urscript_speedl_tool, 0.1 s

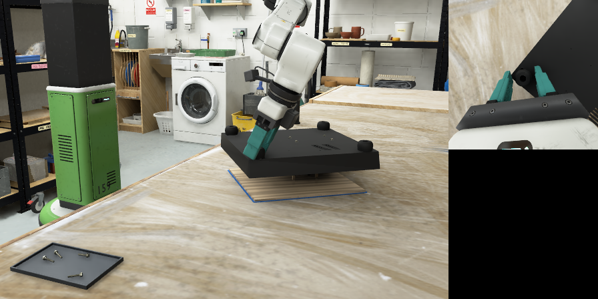R 70 255 971, -38 91 19, 46 0 89, 47. Base. Camera 375, 0 26 97, 100 0 0

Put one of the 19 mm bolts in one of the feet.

speedl(in_tool([0.001, -0.002, -0.020, 0.00, 0.00, 0.00]), a=5)
rq_move(126)
set_base([0.000, 0.000, 0.00])
